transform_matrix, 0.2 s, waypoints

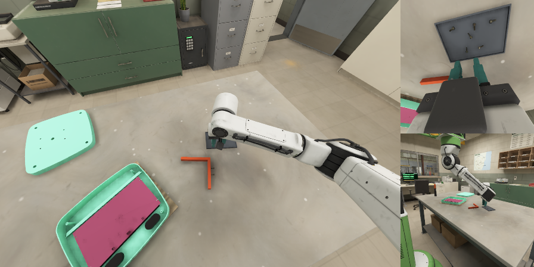R 773 -8 806, 0 0 -100, -31 -95 0, 30. Base. Head -20 56. Camera 509 171 1344, 52 -19 -83, -34 -94 0
matrix: 0.950 -0.314 -0.003 0.773 -0.314 -0.950 0.002 -0.008 -0.004 -0.001 -1.000 0.806; gripper: 0.030
base: 0.000 0.000 0.000
head: -0.347 0.979

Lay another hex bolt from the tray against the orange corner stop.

matrix: 0.915 -0.403 0.000 0.780 -0.403 -0.915 0.010 -0.012 -0.004 -0.009 -1.000 0.800
